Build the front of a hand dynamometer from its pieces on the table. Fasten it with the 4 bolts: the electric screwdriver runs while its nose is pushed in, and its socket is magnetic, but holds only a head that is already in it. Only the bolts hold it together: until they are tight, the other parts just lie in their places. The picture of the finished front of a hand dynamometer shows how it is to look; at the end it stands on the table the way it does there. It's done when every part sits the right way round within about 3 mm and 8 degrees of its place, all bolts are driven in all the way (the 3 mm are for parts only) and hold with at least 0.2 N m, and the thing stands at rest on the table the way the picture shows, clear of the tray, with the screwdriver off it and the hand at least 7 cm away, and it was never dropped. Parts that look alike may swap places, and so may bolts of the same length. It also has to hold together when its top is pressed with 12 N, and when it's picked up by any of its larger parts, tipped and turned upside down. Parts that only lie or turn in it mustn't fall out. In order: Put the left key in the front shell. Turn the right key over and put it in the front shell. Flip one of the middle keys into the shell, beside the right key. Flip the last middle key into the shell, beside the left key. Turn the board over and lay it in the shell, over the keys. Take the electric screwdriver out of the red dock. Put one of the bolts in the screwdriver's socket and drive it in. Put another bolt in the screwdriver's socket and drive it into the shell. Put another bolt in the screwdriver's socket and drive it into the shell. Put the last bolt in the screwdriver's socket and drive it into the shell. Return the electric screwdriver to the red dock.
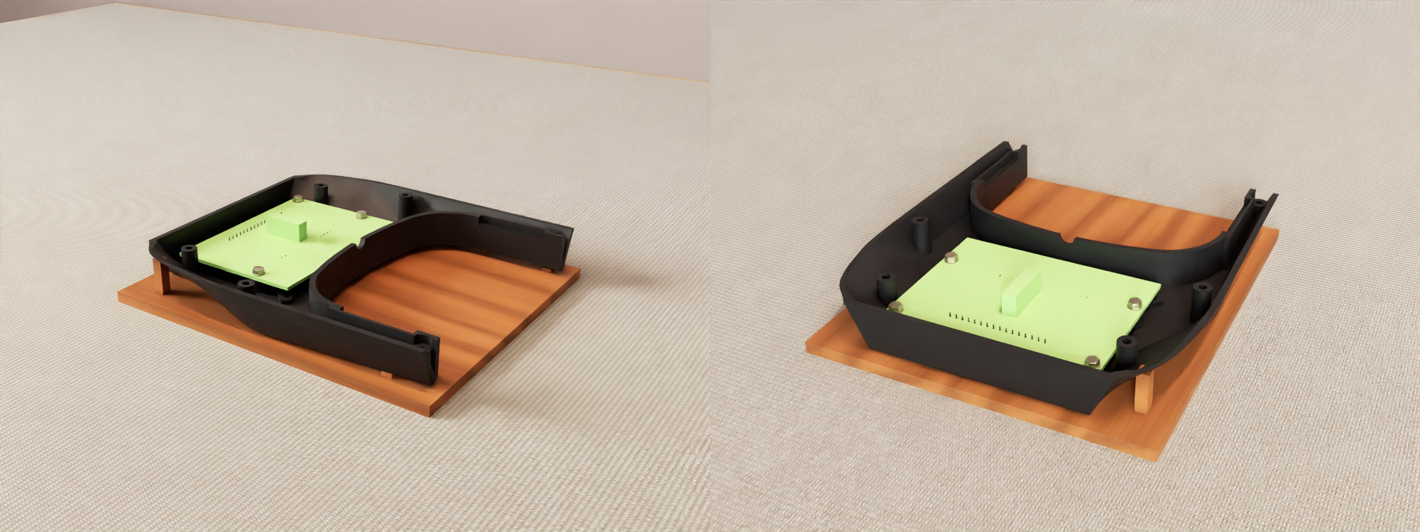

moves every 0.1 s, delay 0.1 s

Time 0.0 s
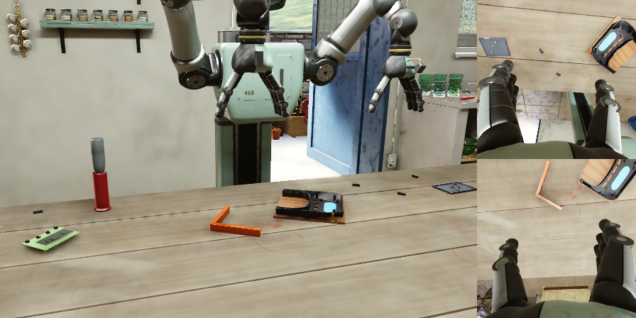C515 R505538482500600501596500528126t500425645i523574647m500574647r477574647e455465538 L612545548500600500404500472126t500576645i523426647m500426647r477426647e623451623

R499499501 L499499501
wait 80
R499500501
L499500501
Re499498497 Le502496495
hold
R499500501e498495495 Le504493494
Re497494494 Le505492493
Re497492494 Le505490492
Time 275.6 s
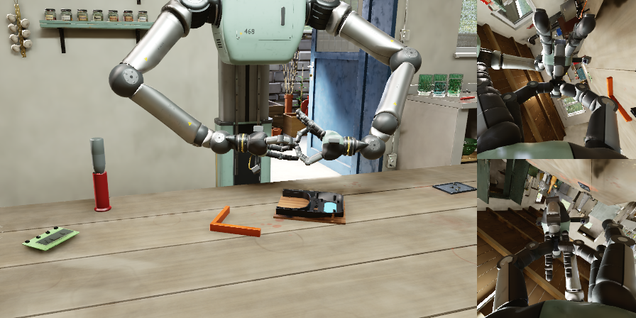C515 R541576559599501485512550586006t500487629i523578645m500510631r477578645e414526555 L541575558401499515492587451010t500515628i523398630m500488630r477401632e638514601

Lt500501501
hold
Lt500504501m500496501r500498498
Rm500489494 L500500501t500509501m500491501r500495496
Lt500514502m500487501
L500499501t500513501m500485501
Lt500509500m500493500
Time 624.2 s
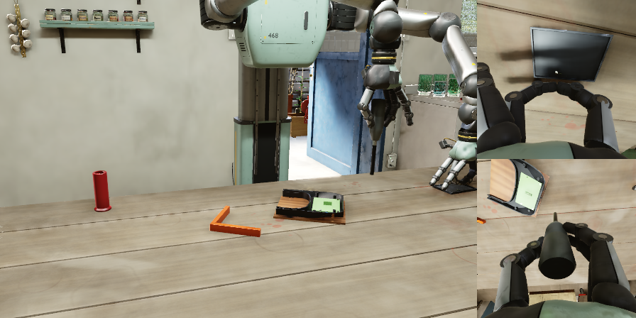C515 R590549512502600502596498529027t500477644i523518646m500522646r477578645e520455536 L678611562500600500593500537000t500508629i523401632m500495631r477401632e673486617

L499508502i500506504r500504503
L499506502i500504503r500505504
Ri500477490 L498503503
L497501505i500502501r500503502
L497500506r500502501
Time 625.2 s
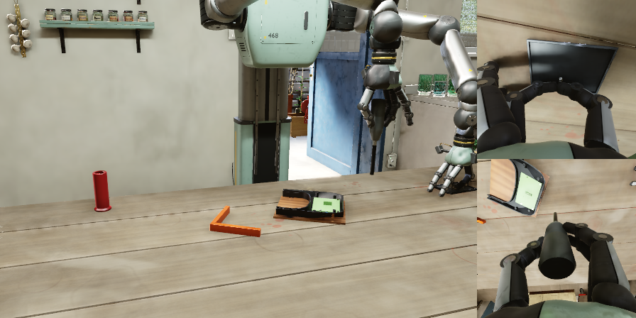C515 R590549512502600502596498529027t500477644i523518646m500522646r477578645e520455536 L676615565500600499593500536000t500508629i523409638m500495631r477409638e674488618

L499482502
L499481501
L499485500
L499489500
hold
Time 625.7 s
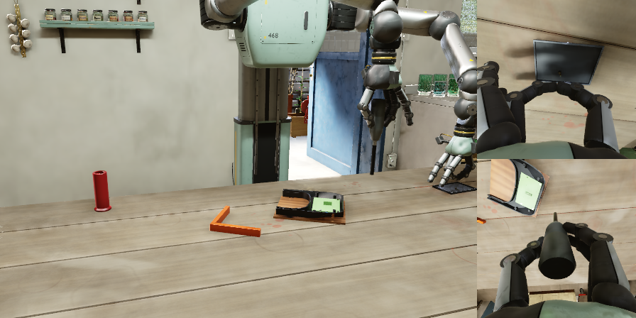C515 R590549512502600502596498529027t500477644i523518646m500522646r477578645e520455536 L676607566500600499593500536000t500508629i523409638m500495631r477409638e675484622

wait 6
Lm500504498
Lt500500499i500496498m500500499r500496498
Lt500504499i500492494m500496499r500491494
Lt500506500i500490492m500493500r500490492
L499498501i500492493m500494500
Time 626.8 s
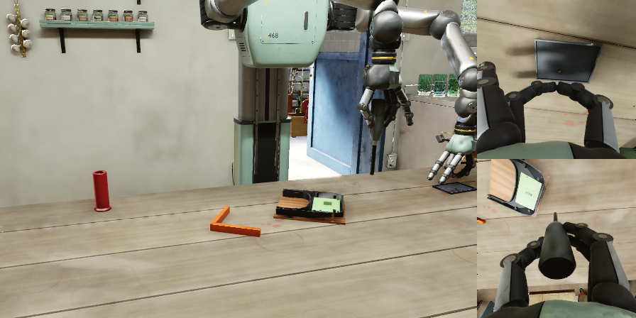C515 R590549512502600502596498529027t500477644i523518646m500522646r477578645e520455536 L676606566500600499593500536000t500510629i523404635m500493630r477403634e675483622

hold
Lr500497498
Lr500498498
Lr500496496
hold
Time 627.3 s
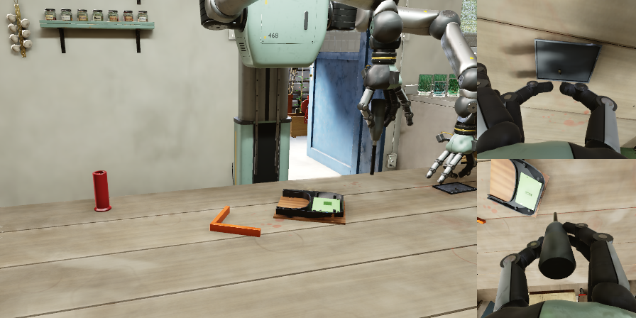C515 R590549512502600502596498529027t500477644i523518646m500522646r477578645e520455536 L676605566500600499593500536009t500514629i523398629m500488631r477400632e675483622

hold
hold
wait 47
L499499501502497500500
L500499501504493502500
L501499500505489503500
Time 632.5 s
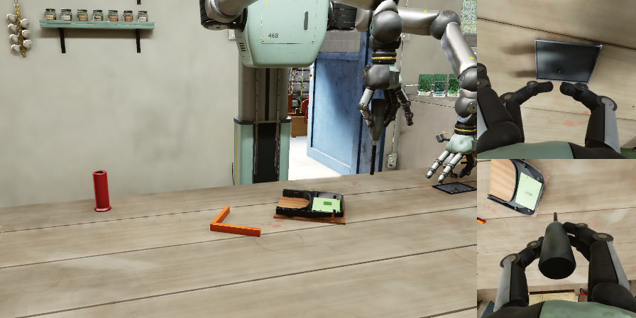C515 R590549513502600502596498529027t500477644i523518646m500522646r477578645e520455536 L677605566500600501592500538009t500514629i523398629m500487631r477398629e675483622

L502499500507486504500e493503479
L502502501508486504500
L501505500507487503500
L500510502505491502500
L500512501502496501500
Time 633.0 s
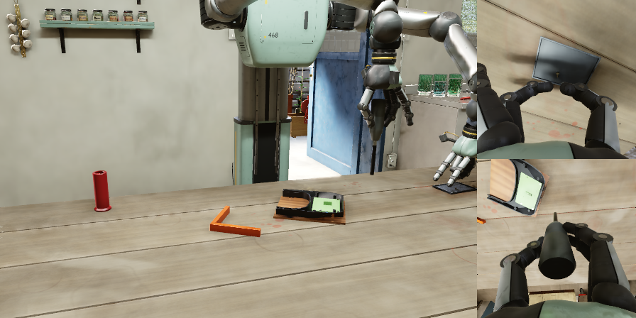C515 R590549512502600502596498529027t500477644i523518646m500522646r477578645e520455536 L678606566492599511582500557009t500514629i523398629m500487631r477398629e672486613

L500511501
L499508501500499500500
hold
hold
hold
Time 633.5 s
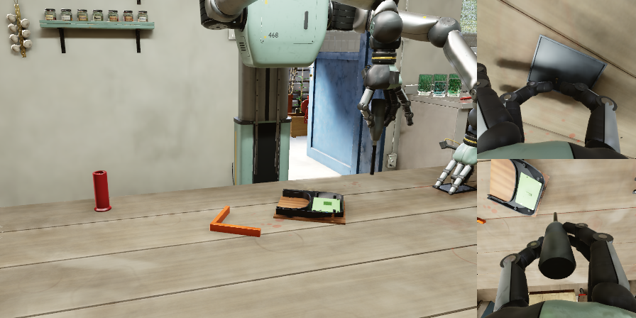C515 R590549512502600502596498529027t500477644i523518646m500522646r477578645e520455536 L678612566489599514578500562009t500514629i523398629m500487631r477398629e670490610

hold
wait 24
L499500501
L499504501500497500500
L498507500500495500500
L498507500500496500500
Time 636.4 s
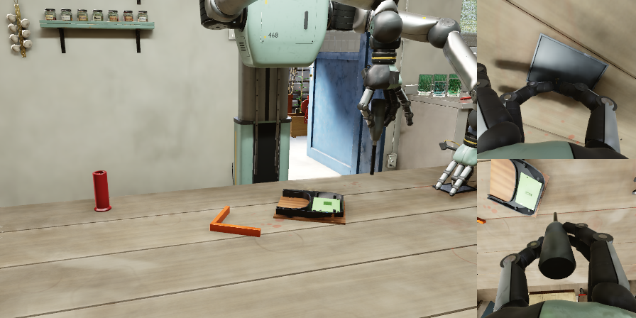C515 R590549512502600502596498529027t500477644i523518646m500522646r477578645e520455536 L678613566489599513577500564009t500514629i523398629m500487631r477398629e670490610

L499504500
L499502501
L499501502
hold
hold
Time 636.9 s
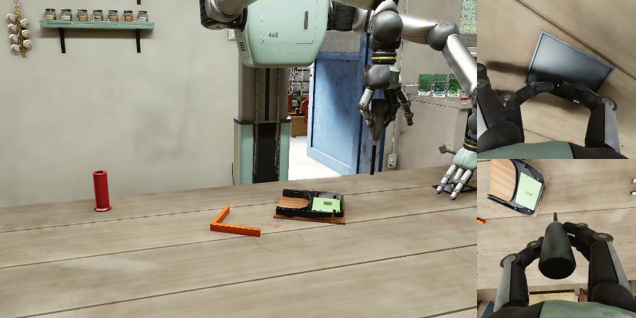C515 R590549512502600502596498529027t500477644i523518646m500522646r477578645e520455536 L678616566489599513575500566009t500514629i523398629m500488631r477398629e669492609

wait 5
Lt500498500m500503500
Lt500495500m500505500
hold
Lt500496500m500505500
Lt500496500m500505500
hold
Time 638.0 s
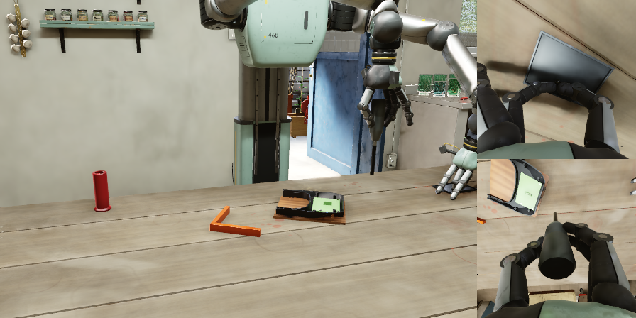C515 R590549512502600502596498529027t500477644i523518646m500522646r477578645e520455536 L678616566489599513575500566000t500510629i523398629m500492631r477398629e669492609

Lt500501500m500501500
Lt500500499i500503503m500503498r500503503
Li500504504r500504503
Lt500498499i500505504r500505504
Li500505504r500506505
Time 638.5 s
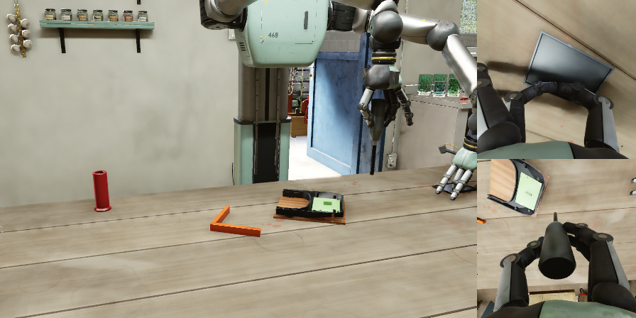C515 R590549512502600502596498529027t500477644i523518646m500522646r477578645e520455536 L678616566489599513575500566000t500509629i523399631m500494630r477399630e669492609

Li500503502r500504503
Li500504503r500504504
Lr500505504
L499498501t500497498m500505497r500506505
L498497501t500495497i500505504m500508495
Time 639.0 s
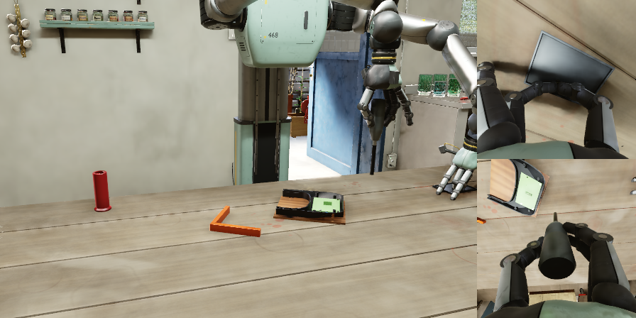C515 R590549512502600502596498529027t500477644i523518646m500522646r477578645e520455536 L678616566489599513575500566000t500509629i523405635m500495630r477401632e669492609

L499495501t500494496i500507504m500510494r500506505
L499492501i500507504r500506505
L499489501i500506503r500507505
L499486501i500507504
L499486500i500507504
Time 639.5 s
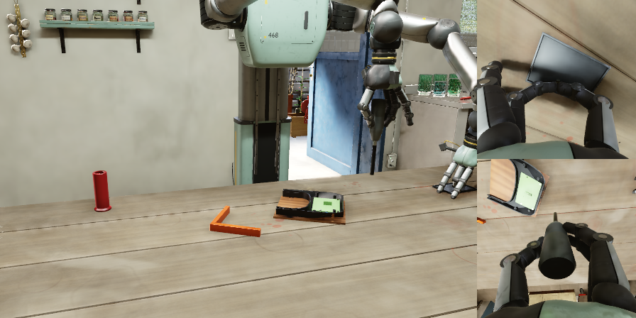C515 R590549512502600502596498529027t500477644i523518646m500522646r477578645e520455536 L678613566489599513575500566000t500509629i523414641m500495630r477408638e670491610

Li500507503r500503502
Li500505502r500504502
hold
hold
Lr500504502
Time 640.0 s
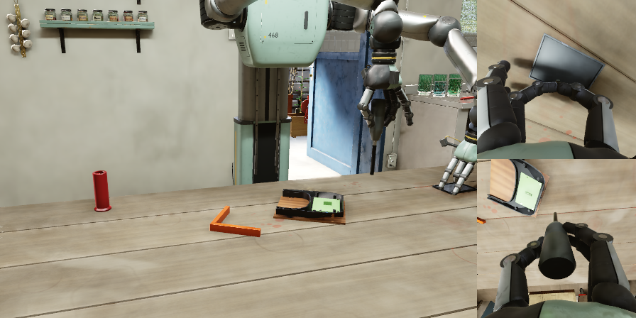C515 R590549512502600502596498529027t500477644i523518646m500522646r477578645e520455536 L678610566489599513575500566000t500509629i523422645m500495630r477415642e671489611

Lr500505502
hold
Lr500504502
Lr500503501
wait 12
Rm500476491
hold
hold
hold
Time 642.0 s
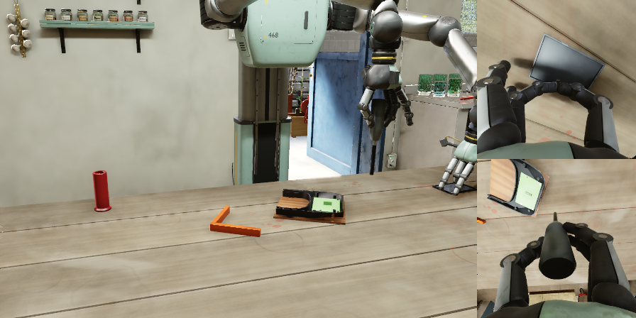C515 R590549512502600502596498529027t500477644i523518646m500522646r477578645e520455536 L678610566489599513575500566000t500509629i523422645m500495630r477422645e671489611

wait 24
L499498501
L499493501
L498485501
L495478500499498501500
L492474498497495502500
L486477495495491504500
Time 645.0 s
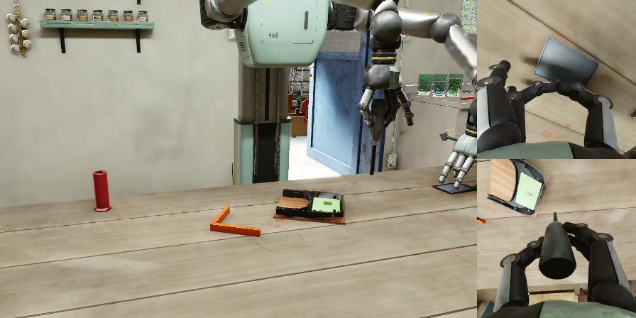C515 R590549512502600502596498529027t500477644i523518646m500522646r477578645e520455536 L677604565488599511574501568000t500509629i523422645m500495630r477422645e672486614

L479484492493487507500
L473491490492483509500e505499518
L470495489491481510500
L469496488491481512500
L469497489492481513500
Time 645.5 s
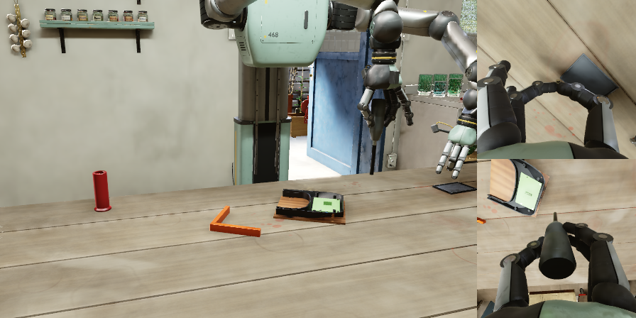C515 R590549512502600502596498529027t500477644i523518646m500522646r477578645e520455536 L664598560473596492550521584000t500509629i523422645m500495630r477422645e676484625

L469497488492481514500
L469497488492482515500
L469497487493482516500
L468497487494483517500
L469497487494483517500
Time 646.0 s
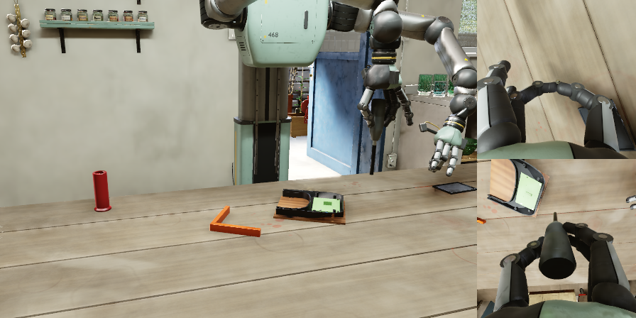C515 R590549513502600502596498529027t500477644i523518646m500522646r477578645e520455536 L648596551455583468511541591000t500509629i523422645m500495630r477422645e677487635

L469498487494484518500
L468498488495484519500e498513502
L468498488495485519500
L468497487496486519500
L468497488496487520500
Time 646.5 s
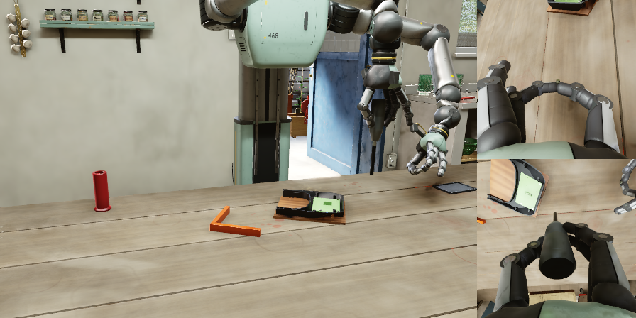C515 R590549512502600502596498529027t500477644i523518646m500522646r477578645e520455536 L631595544443562446470545584000t500509629i523422645m500495630r477422645e676494638

L468497488496488521500
L469499488497489522500
Rm500475490 L469499487497490522500
L468498487497491522500
L468498487497492522500e482535491
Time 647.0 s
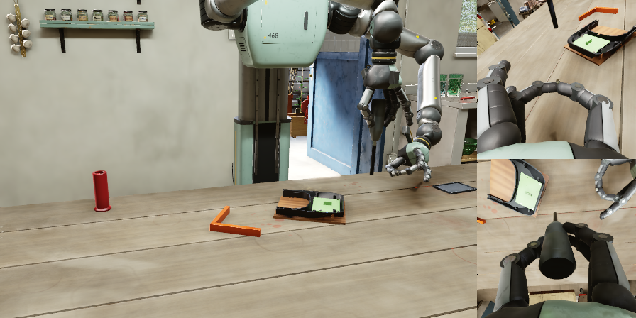C515 R590549512502600502596498529027t500477644i523518646m500522646r477578645e520455536 L614593536436534431438530573000t500509628i523422645m500495630r477422645e671507637

L467498488497492523500
L468498487497493522500
L469498486498495520500
L472498484498497515500
L475499481498498510500
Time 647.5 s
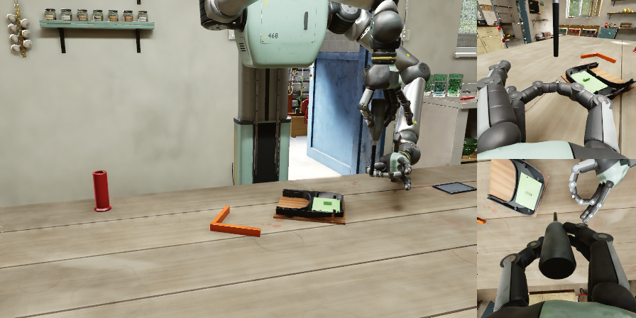C515 R590549512502600502596498529027t500477644i523518646m500522646r477578645e520455536 L600592528436508424424507564000t500509628i523422645m500495630r477422645e660526633

L479499480499499505500e482515483
L481499481
L486498484500499500500
L490499489
L494499495
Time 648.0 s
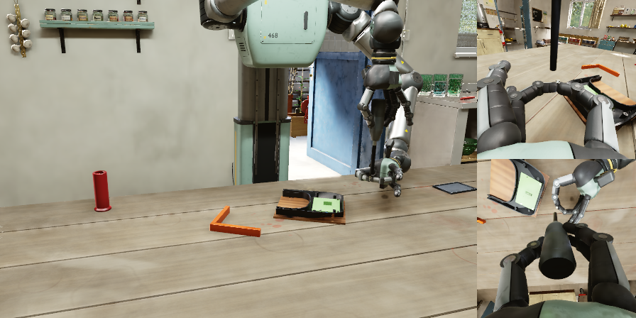C515 R590549512502600502596498529027t500477644i523518646m500522646r477578645e521455536 L589591518437500422422500563000t500509628i523422645m500495630r477422645e651534626

hold
hold
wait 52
R498499503
R497500505
R496500506
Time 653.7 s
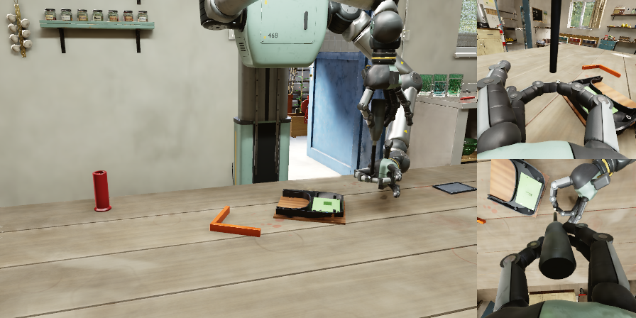C515 R590549513502600502596498529027t500477644i523518646m500522646r477578645e520455536 L588592517437500422422500563000t500509628i523422645m500495630r477422645e651534625

R496501505
R497502505
R498502504
R499501502
R498501501
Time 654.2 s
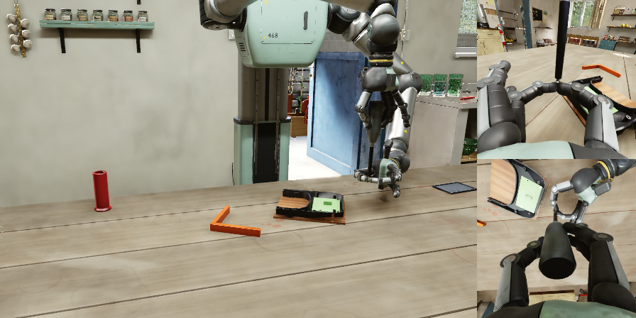C515 R589551515502600502596498529027t500477644i523518646m500522646r477578645e519456535 L588592517437500422422500563000t500509628i523422645m500495630r477422645e651534625

R498500501
R498500501
hold
L499498500
hold
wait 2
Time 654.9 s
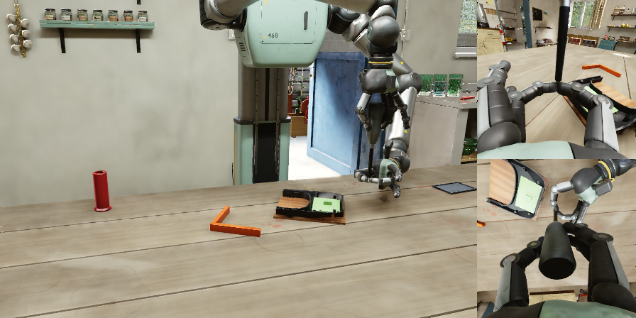C515 R589552515502600502596498529027t500477644i523518646m500522646r477578645e519457535 L588592517437500422422500563000t500509628i523422645m500495630r477422645e651534625

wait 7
R498499501500502500500
R499498501500506500500
R499498501500510499500
R498499502500511499500
R496498503500511500500
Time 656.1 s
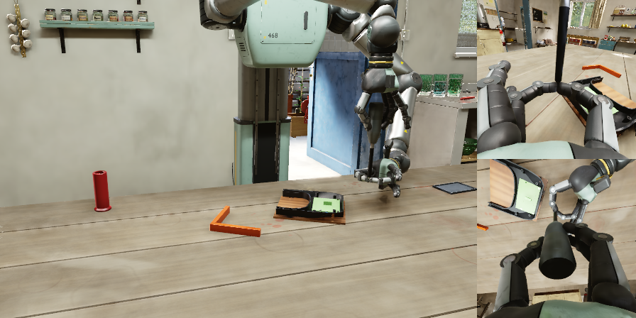C515 R589552515502600502597498523027t500477644i523518646m500522646r477578645e519457535 L588591517437500422422500563000t500509628i523422645m500495630r477422645e651534625

R496498502500512500500
R496498501500512500500
R496498500500511500500e500498500
R496498499500511500500e501494502 L499499501
R498498499500512500500
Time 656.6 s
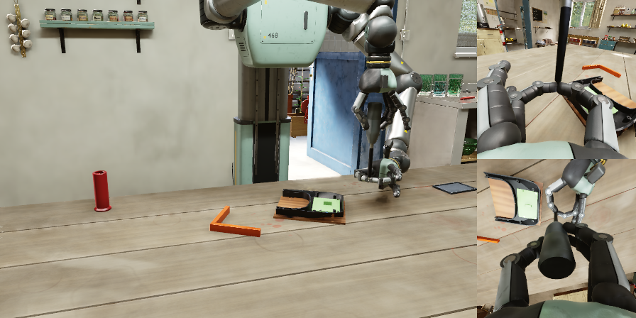C515 R588552515503600501600497499027t500477644i523518646m500522646r477578645e517458534 L588591517437500422422500563000t500509628i523422645m500495630r477422645e650534625

R499499500500512500500
R500499501500511500500
R499499502500511500500
R498498504500511500500
R497498504500511500500
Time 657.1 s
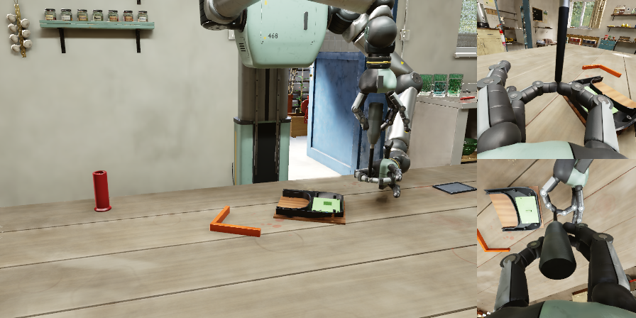C515 R588552515503600501598497480027t500477644i523518646m500522646r477578645e517458534 L588592517437500422422500563000t500509628i523422645m500495630r477422645e651534625

R496498503500512500500e500496501
R496499502
R498499500500490500500e504492503
R500499499500474500500
R502498500500467500500
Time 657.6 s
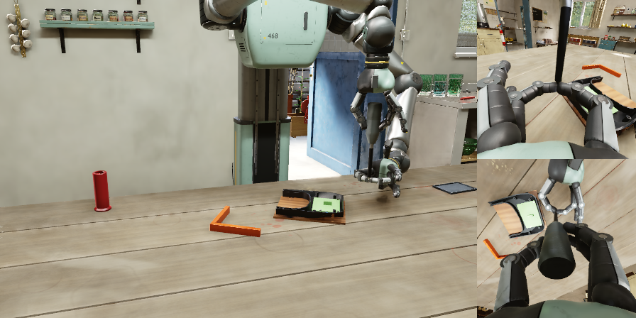C515 R587552515503600500595498470027t500477644i523518646m500522646r477578645e517456534 L588592517437500422422500563000t500509628i523422645m500495630r477422645e651534625

R502499501500466500500
R501498501500466500500
R501499502500466500500
R501499502500467500500
R501498502500467500500
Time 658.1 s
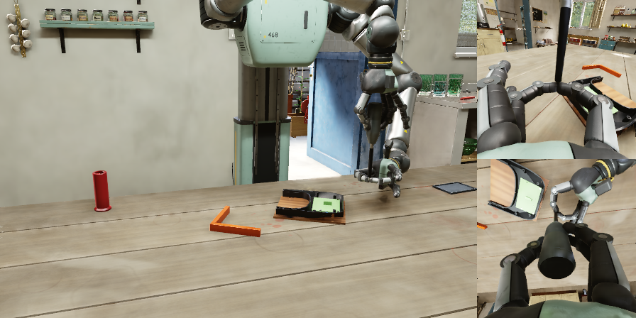C515 R589552515502600502595498532027t500477644i523519646m500522646r477578645e520452536 L588592517437500422422500563000t500509628i523422645m500495630r477422645e650534625

R502498502500466499500
R501498502500466499500
R500498503500467500500e507499505
R500498503500470500500
R500499502500482500500
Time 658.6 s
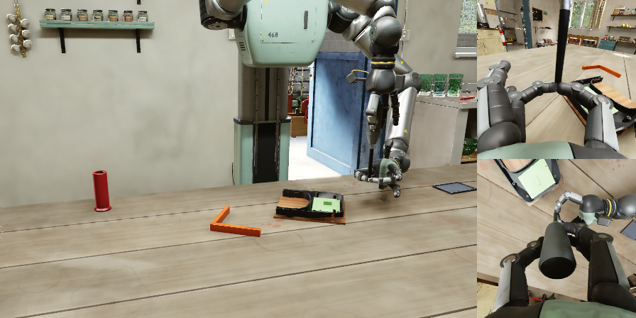C515 R590552516501600503558497582027t500477644i523519646m500522646r477578645e523449539 L588591517437500422422500563000t500509628i523422645m500495630r477422645e650534625

R499499501500494500500
hold
R498499501
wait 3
Rt500527488
hold
Lt500496498m500507496
Lt500497498m500505497
Lt500497499i500499500m500504498r500499500
Lt500498499i500496498m500503498r500496498
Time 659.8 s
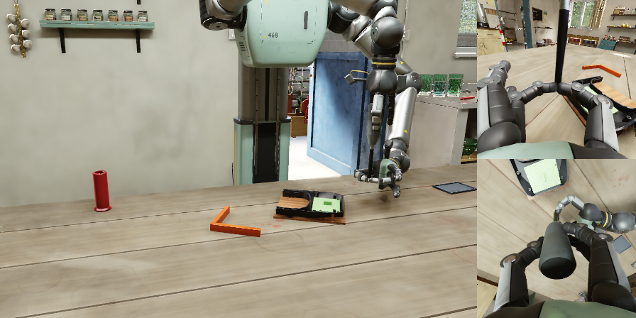C515 R590552516500600504543497590027t500477644i523518646m500522646r477578645e524449540 L588592517437500422422500563000t500509629i523422645m500495630r477422645e650534625

Li500493497r500493497
Li500492496m500502499r500492496
L499499501t500499499i500491495r500491495
Li500492495r500492495
Li500493496r500493496
Li500494496m500501499r500494497
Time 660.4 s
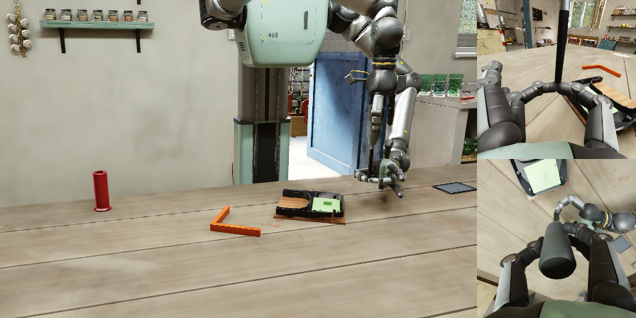C515 R590553516500600503543497590027t500477644i523518646m500522646r477578645e524449540 L588592517437500422422500563000t500509629i523412639m500495631r477412639e650534625

R498497501 Lr500496497
R498495501 Li500497498r500498498
R499493501 Lr500498498
R499491501 Li500498499
R498490501 L499499501i500499499
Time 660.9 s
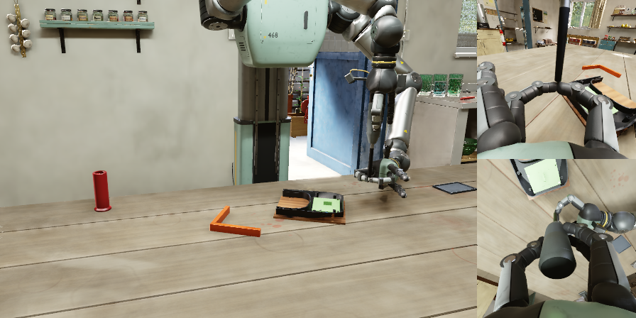C515 R590551516500600503543497590027t500477644i523518646m500522646r477578645e524449540 L588591517437500422422500563000t500509629i523404635m500495630r477405635e650534625

R498489501 Li500499499r500499499
R498491501 Li500498498
hold
hold
Lr500499500
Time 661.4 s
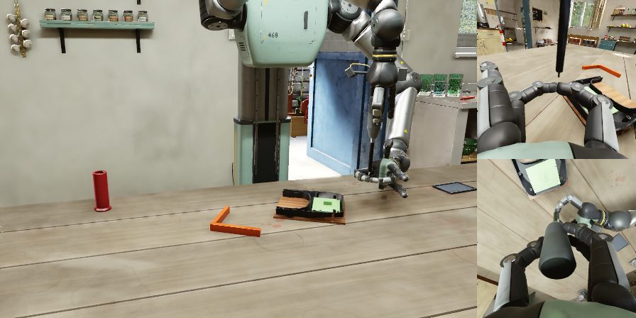C515 R590548516500600504543497590027t500477644i523518646m500522646r477578645e523446541 L588591517437500422422500563000t500508628i523405636m500495630r477404634e650534625

hold
hold
hold
Lr500498499
hold
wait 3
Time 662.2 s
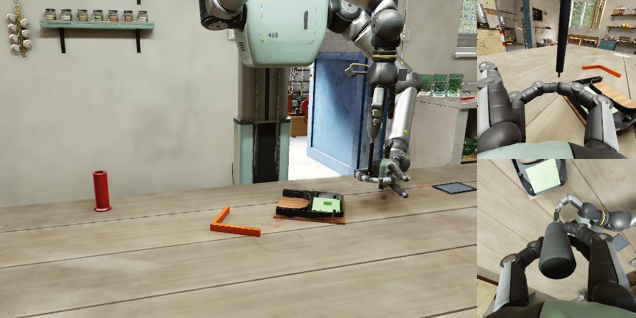C515 R590548516500600504543497590027t500477644i523518646m500522646r477578645e523446541 L588591517437500422422500563000t500508628i523405636m500495630r477402633e650534625

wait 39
R497499503499502500500 L501499504t500501500m500499500r500498498
R494501504499504500500 L505499508t500505501m500494501r500496497
R489504506500508500500 L509499514500501499500t500508501m500491501
R484506509500512500500 L511499519m500491501
R481508511500515500500 L508500520501503497500m500494500r500497497
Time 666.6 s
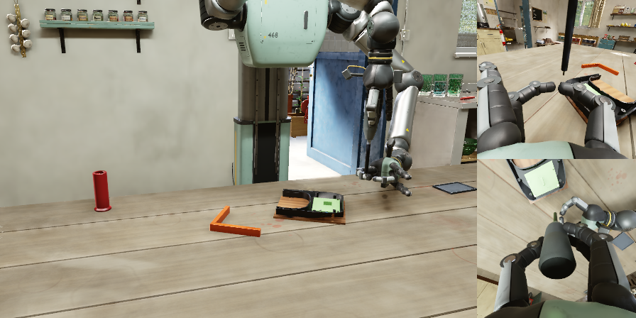C515 R588550518500600503551498586027t500477644i523518646m500522646r477578645e521447539 L591591521437501422422501563006t500513629i523405636m500490631r477400631e652533627

R479509512500517500500 L504501518501505494500
R478510512500518500500 L497501513501508491500
R478510512500518500500 L491503510502511489500
R478511512501518500500 L489501508502512488500e513480484
R479510511501517500500 L488501509502512488500
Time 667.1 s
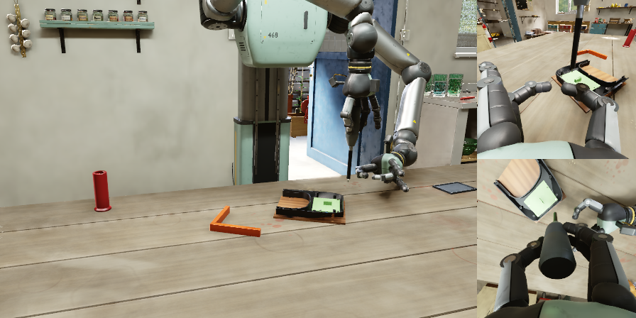C515 R578555523501600502574498567027t500477644i523518646m500522646r477578645e510450532 L591593528429511430430508571013t500516629i523405636m500485631r477397629e659526629

R478510512500517500500e483507493 L488502509502513488500
R479510513500518500500 L487502509502514488500
R479510513500518500500 L487502509502513489500
R479510511500517500500 L488502507502512490500
R481511510500515500500 L486503505501511492500
